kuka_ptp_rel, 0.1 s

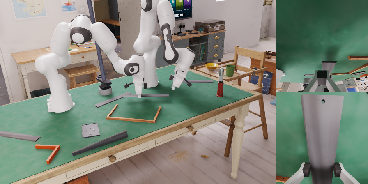R joints 24 37 38 124 -46 35 41, 297 132 52, 3 -2 -100, -82 57 -4, 46. L joints -17 5 15 156 37 37 19, 408 338 88, -17 -39 -91, 82 -57 9, 0. Camera 1823 -744 797, -81 45 -38, 51 86 -5

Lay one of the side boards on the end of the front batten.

R: PTP_REL {A1 -0.03, A2 -0.06, A3 0.09, A4 -0.03, A5 0.11, A6 0.10, A7 -0.07}
R: GRIP(42.5)
L: PTP_REL {A1 -0.03, A2 -0.21, A3 -0.04, A4 0.00, A5 -0.12, A6 0.21, A7 0.09}
L: GRIP(3.6)
